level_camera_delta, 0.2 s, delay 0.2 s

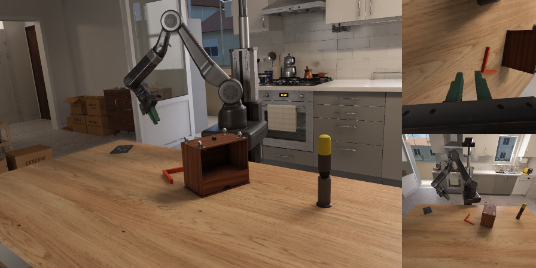R -247 309 1672, 40 77 -50, 50 -64 -58, 20. Base. Camera 503, -2 23 97, 100 7 0

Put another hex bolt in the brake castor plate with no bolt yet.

R470510530503531485500 B500500500
